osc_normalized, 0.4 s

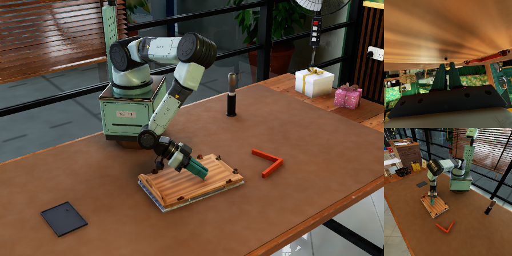R 313 -319 55, 82 -1 -58, 1 100 0, 11. Camera 485 -1601 875, -14 88 -45, 99 15 -2

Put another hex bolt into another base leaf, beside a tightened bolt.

[-0.004, 0.003, -0.042, 0.000, 0.000, 0.000, 0.76]
